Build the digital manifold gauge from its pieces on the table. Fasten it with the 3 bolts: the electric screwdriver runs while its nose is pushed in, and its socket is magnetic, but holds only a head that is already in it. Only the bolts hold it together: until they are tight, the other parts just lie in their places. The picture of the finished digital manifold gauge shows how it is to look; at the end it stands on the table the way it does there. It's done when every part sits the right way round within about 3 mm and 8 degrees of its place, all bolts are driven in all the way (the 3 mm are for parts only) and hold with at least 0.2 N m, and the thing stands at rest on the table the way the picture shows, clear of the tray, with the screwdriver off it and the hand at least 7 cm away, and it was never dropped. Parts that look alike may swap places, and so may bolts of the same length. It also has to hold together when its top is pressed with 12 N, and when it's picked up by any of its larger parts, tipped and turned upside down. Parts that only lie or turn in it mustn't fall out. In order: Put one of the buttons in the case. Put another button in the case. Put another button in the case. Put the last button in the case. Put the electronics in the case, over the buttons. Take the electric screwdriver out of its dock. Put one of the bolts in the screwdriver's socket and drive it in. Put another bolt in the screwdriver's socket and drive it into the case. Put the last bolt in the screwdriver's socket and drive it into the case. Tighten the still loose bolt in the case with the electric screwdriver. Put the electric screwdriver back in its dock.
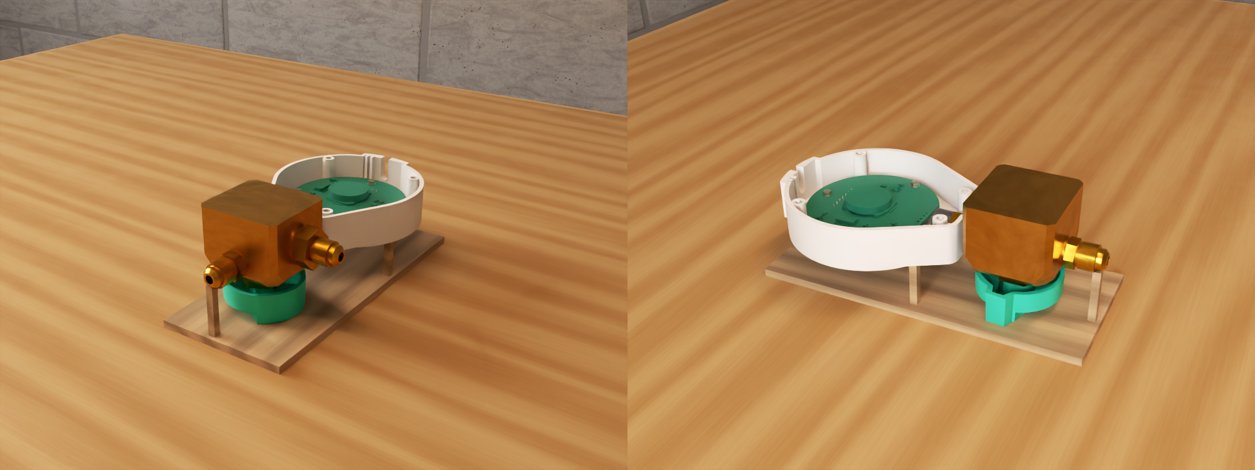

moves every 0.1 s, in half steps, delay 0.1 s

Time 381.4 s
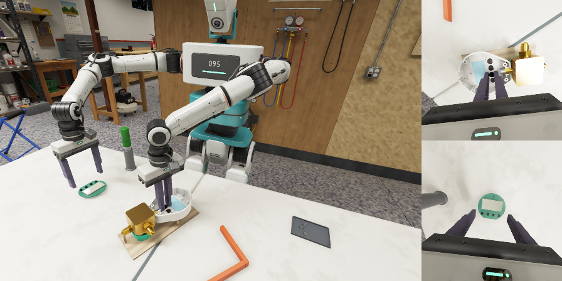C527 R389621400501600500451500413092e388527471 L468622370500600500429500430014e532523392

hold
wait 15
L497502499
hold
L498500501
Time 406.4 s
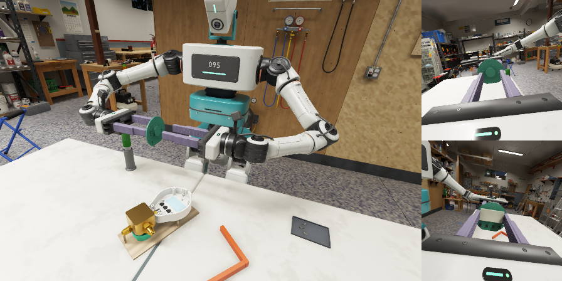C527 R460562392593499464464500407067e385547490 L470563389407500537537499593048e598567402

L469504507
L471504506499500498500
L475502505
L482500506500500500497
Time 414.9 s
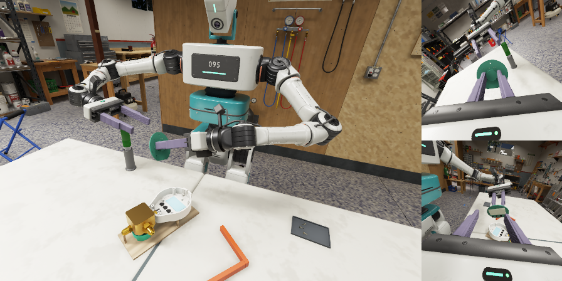C527 R444566404589531466464500407074e381534502 L465576387414536535549542577032e592556393

R440526563526498564500 L510552482433534472500
R439524566526498564494 L512552481436540470500
R439520566524498565500 L512552481441544470500
R438518564525498566496 L512554481444548468500
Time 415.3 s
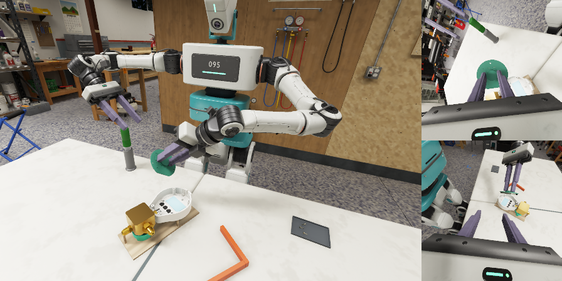C527 R432571418563574476465500406063e381526509 L467588383433569528574559532032e584546387

R441516561526500564495 L513554478447552466500
R443516557525500557500e499482479 L514552476452554466500
R449520551521498551500 L516546476458556464500
R461522540516498539500 L516544479464558463500
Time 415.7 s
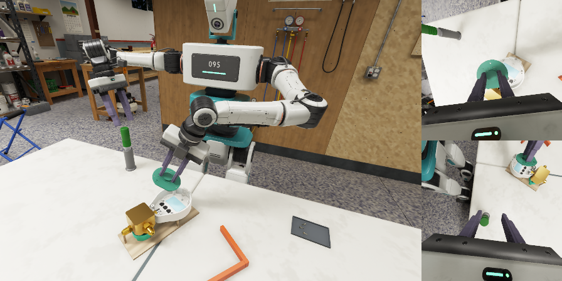C527 R418575432522597491464500407058e381522508 L470600378463592516589540478032e569539384

R474522527513498525500 L513542483471556463500
R488520514507498512500 L511538487479546468500
R497516506 L508530490486534476500
L508520493492522486500
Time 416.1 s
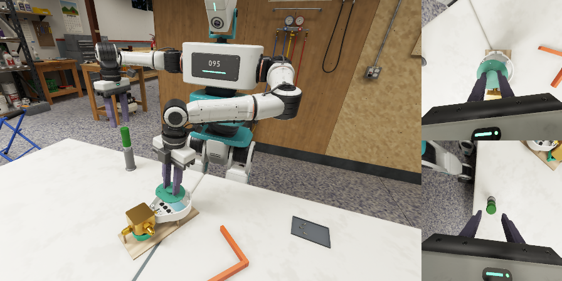C527 R412580438501600500465500406058e381522506 L473609374493600504577508437032e552534386

R501502502500500500500 L504512495496510493500
L502506499
hold
hold
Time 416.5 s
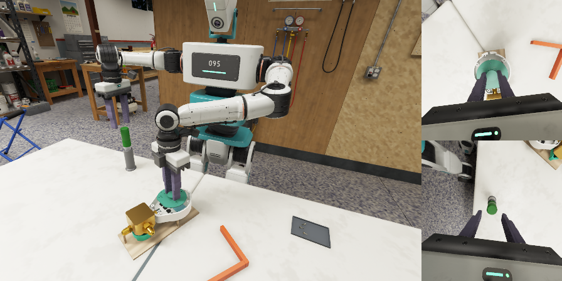C527 R412581439500600500465500406058e381522507 L475612373501600500570499429032e547535387

hold
L500500500
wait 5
L503504501500502500500
L503506501
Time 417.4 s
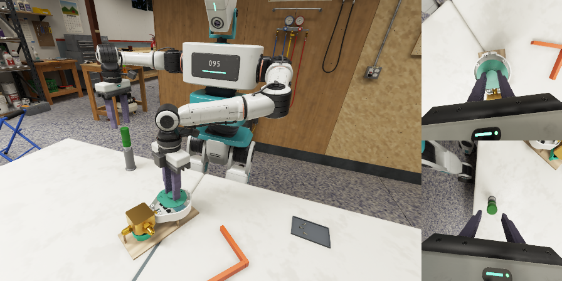C527 R412581439501600500465500406058e381522507 L475613373501600500571500429032e547535387

L503508501
L501510502500502500500
L501512502
L500512500
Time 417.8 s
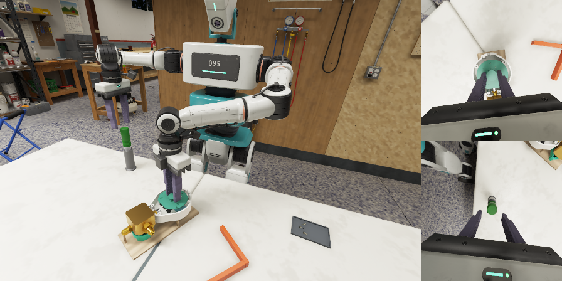C527 R412581439501600500465500406058e381522507 L475615373501600500569500428032e548536387

L500510500
L500510500
L500510500
L500510500
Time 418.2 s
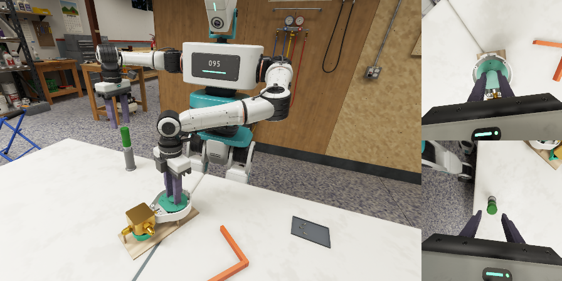C527 R412581439501600500465500406058e381522507 L475617373501600500569500428032e548537387

L500510500
L498508501
L498508501
L500506500
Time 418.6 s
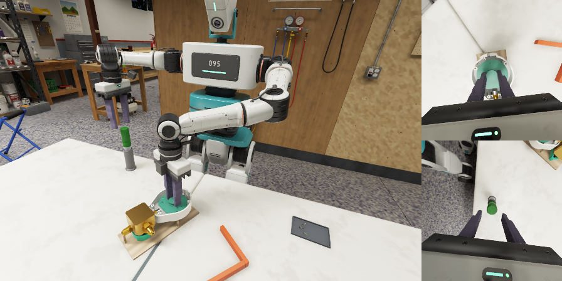C527 R412581439501600500465500406058e381522507 L475619373501600500569500428032e547538387

L502506499
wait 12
L502500499
hold
L500498500
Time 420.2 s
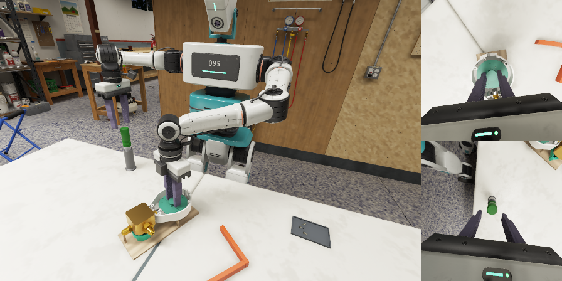C527 R412581439501600500465500406058e381522507 L475620373501600500569500428032e547538388

hold
L500498500
hold
hold
L500500500
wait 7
L498500501
hold
L500500500
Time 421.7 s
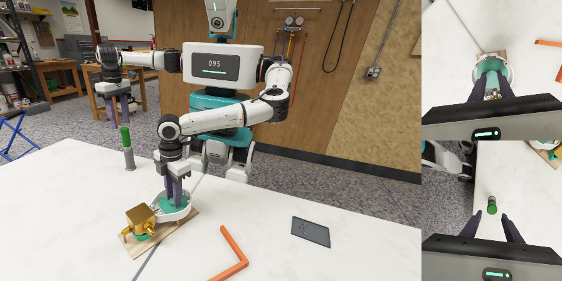C527 R412581439501600500465500406058e381522507 L475620373501600500569500428032e547538388

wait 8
L500500500500500500514
L500500500500500500506
hold
hold
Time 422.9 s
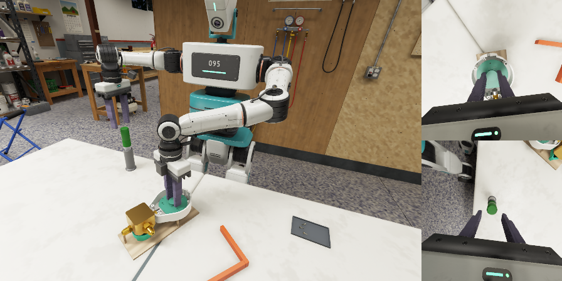C527 R412581439501600500465500406058e381522507 L475620373501600500569500428032e547538388

hold
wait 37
R502500499500500500494 L500498500
R504504500 L500492500
R507510500 L500482500
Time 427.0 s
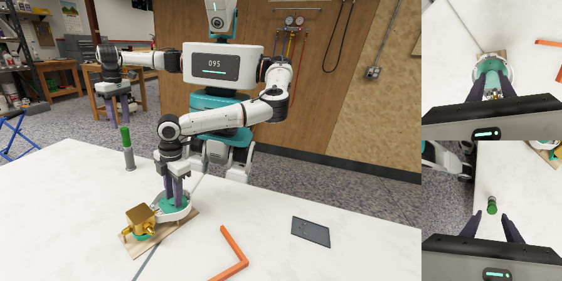C527 R412581438501600500465500406058e381522506 L475620373501600500569500428038e547538388

R511522498 L499470498
R515534498 L497460499
R512548497 L498458501
R508556498 L499462503
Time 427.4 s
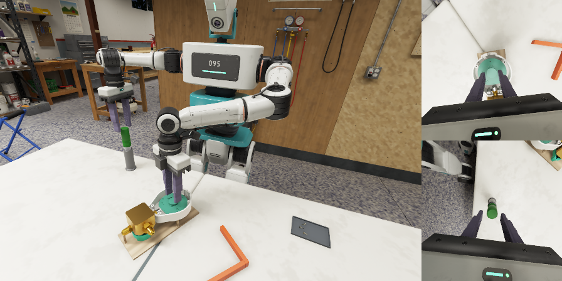C527 R414585438500600500465501406052e381523505 L475614373501600500569500428038e548535387

R502556499 L499472503
R499552498 L498480501
R499544498500500500503
R500534500
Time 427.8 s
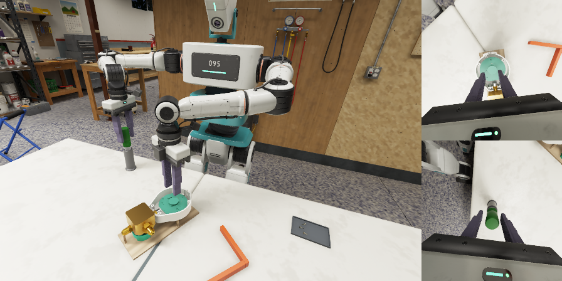C527 R415598438501600501465501406052e381526504 L475607373501600500569500428038e548532386

R500520500
R500510500498500501495
hold
hold
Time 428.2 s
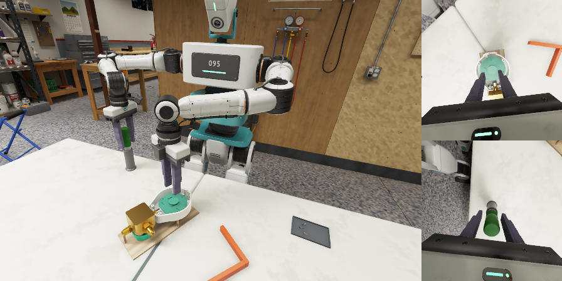C527 R415603438500600500465500406055e381528504 L475607374501600500569500428038e548532386

R498500501500500500505
hold
R500500500
hold
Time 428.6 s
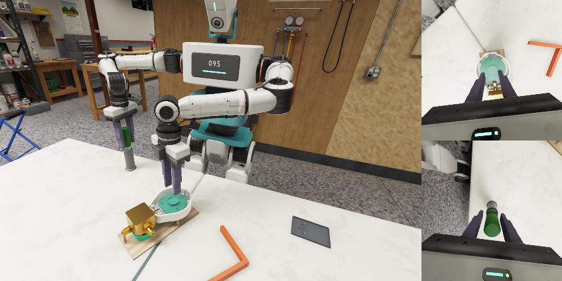C527 R415603438500600500465500406050e381528504 L475607374501600500569500428038e548532386

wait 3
R500500500500500500460
R500500500500500500460
R500500500500500500460
hold
R500500500500500500460
R501500502500500500466
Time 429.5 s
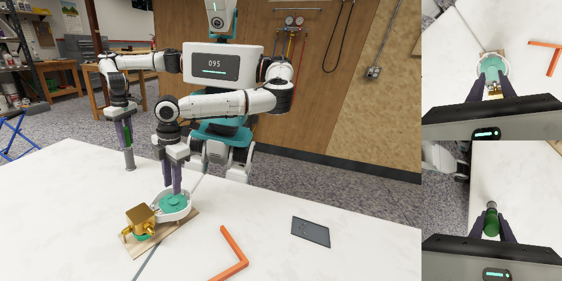C527 R415603438500600500465500406034e381528504 L475607374501600500569500428038e548532386

hold
hold
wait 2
R501500502502500499500
hold
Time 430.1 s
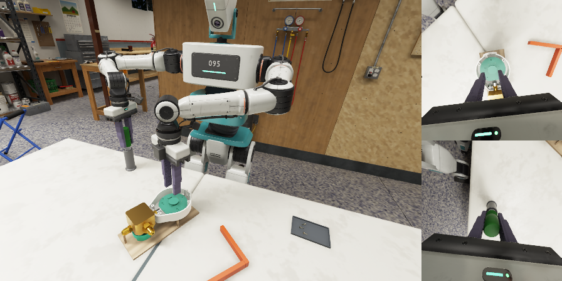C527 R415603438500600500465500406034e381528504 L475607374501600500569500428038e548532386

hold
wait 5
R501498502 L504500500500498500503
R500494500 L515500498500492500500
R498486501 L531500498500482500495
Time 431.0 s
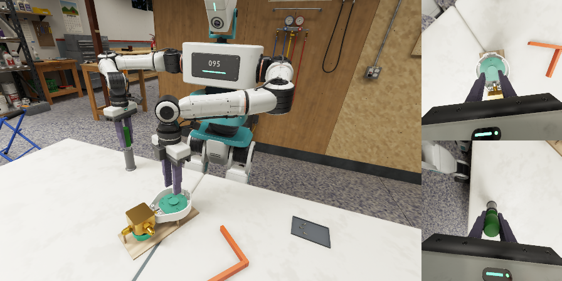C527 R415603438500600500465500406034e381528504 L475607373501600500570500429038e548532386

R497470499 L553502495500468500500
R499454498 L570504493500456500493
R501444497 L587504490500446500500
R502436496 L598502489500440500497
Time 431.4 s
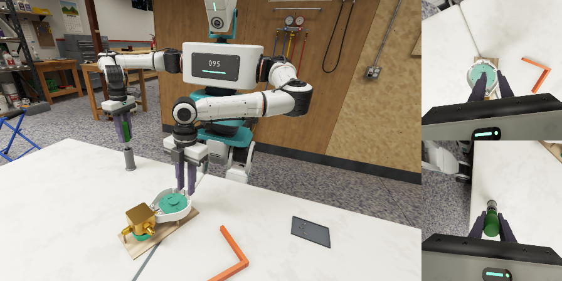C527 R415596438501600500465501406034e381526505 L488607372500600500587500451031e559532384

R501430497 L600500488500436500500
R500428500 L601498489502436499500
R500434500e500478496 L602500491502436499500
R500444500 L602504491502436499495
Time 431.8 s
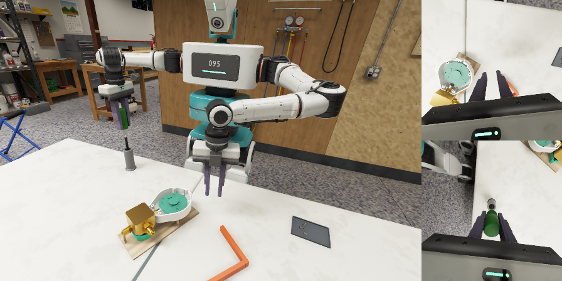C527 R415582437501600500466500406034e381523504 L508607370500600499600500491028e581532383

R500462500 L601506489502436499500
R501478502 L598506489502436499500
R500488500 L597500487500436500500
L598500489500436500495
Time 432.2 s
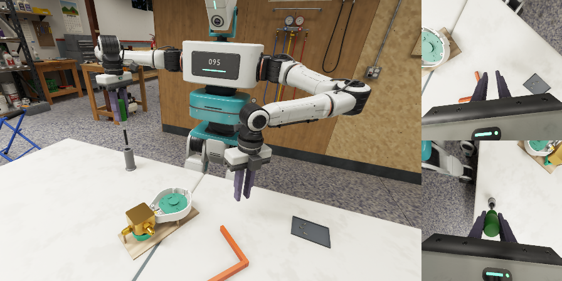C527 R415573438500600500466501406034e381520503 L532608367500600500589500546023e601531389

L599504490502436499500
L597510491502436499497
L597510491500436500500
L598508493500436500500
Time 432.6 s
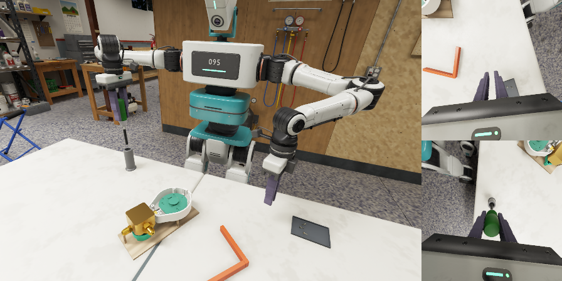C527 R415573438500600500466501406034e381520503 L552609366500600500561500579015e618530399

L598506493500436500500
L595504492501436497495
L597504491501438497500
L594506491500440500500
